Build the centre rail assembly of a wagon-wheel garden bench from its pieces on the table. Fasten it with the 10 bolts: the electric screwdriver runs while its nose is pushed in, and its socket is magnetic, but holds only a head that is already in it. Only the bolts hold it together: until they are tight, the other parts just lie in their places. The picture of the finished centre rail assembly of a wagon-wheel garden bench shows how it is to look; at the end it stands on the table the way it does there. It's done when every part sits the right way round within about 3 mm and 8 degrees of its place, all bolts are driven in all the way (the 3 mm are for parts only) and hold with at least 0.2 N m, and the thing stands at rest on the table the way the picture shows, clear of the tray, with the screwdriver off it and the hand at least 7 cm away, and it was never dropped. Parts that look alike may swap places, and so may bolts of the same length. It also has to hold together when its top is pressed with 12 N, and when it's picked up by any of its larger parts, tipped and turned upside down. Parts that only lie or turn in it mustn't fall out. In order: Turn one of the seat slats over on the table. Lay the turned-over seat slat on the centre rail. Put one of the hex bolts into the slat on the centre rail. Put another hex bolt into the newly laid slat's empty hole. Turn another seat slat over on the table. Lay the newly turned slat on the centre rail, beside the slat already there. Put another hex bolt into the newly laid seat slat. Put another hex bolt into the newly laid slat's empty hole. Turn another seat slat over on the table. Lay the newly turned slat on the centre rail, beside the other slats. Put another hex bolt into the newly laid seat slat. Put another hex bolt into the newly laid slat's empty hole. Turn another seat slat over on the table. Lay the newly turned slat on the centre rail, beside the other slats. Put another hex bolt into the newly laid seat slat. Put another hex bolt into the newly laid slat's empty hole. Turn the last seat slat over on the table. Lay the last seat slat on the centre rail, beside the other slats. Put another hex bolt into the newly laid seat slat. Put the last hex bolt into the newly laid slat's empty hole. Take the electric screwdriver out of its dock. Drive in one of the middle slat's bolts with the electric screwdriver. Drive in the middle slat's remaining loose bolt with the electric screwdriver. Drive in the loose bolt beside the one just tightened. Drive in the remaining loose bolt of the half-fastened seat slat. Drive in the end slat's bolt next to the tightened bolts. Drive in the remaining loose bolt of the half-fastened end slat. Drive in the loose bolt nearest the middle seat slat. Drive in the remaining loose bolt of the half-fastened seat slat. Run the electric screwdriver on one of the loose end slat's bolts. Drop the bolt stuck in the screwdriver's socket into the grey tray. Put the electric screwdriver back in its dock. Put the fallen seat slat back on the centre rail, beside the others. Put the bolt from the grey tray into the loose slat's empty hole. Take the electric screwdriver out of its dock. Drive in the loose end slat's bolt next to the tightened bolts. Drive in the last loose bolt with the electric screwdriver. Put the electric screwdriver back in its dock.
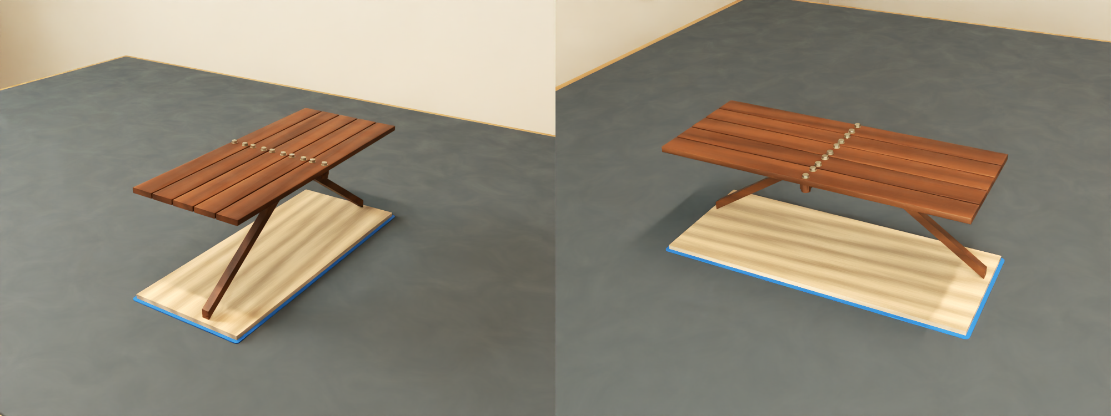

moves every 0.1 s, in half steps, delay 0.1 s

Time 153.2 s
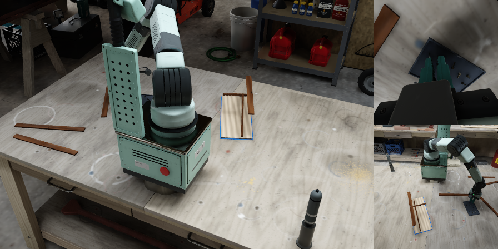C535 R433744635503600501447500585010e472622602

R509502504500498500500
R509504506
R509502506
R509502506
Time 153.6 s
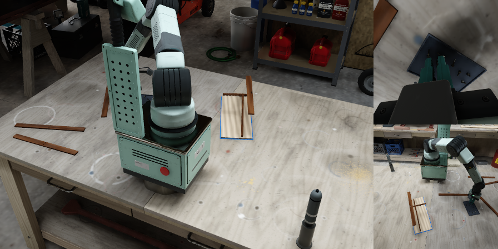C535 R435744636503600501446500584010e474623602

R509502506
R509502506
R510502508
R509502506
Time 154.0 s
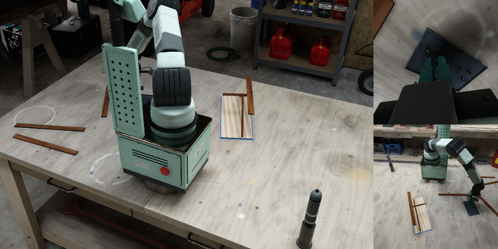C535 R437745637503600501446500584010e475623603

R509502504
R509502504
R509504506500498500500
R509506506
